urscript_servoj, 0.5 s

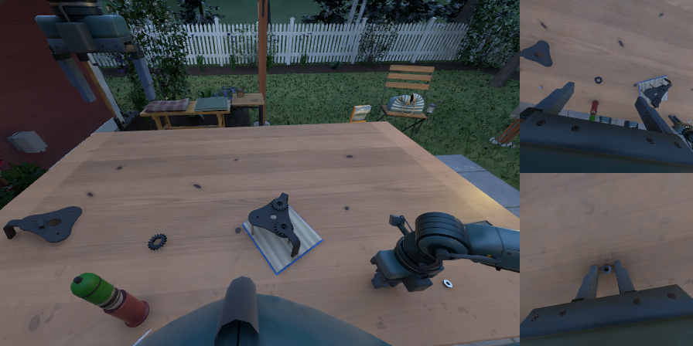R joints 82 89 -113 138 -114 70 -126, 250 -322 12, -1 1 -100, 0 -100 -1, 30. L joints 115 34 -85 67 -78 115 -144, 521 245 381, 0 0 -100, 0 -100 0, 110. Torso joints 328. Base. Head -5 41. Camera 113 -7 504, 75 -6 -66, -8 -100 0
servoj([1.4246, 1.5482, -1.9747, 2.4114, -1.9973, 1.2156, -2.2028]) # right
rq_move(186) # right
servoj([2.0024, 0.5976, -1.4834, 1.1615, -1.3558, 2.0102, -2.5128]) # left
rq_move(0) # left
set_torso([0.328])
set_base([0.000, 0.000, 0.0000])
set_head([-0.0832, 0.7167])

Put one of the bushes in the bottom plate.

servoj([1.4295, 1.5542, -1.9670, 2.4174, -1.9881, 1.2249, -2.2068]) # right
rq_move(199) # right
set_base([0.000, 0.000, -0.0001])
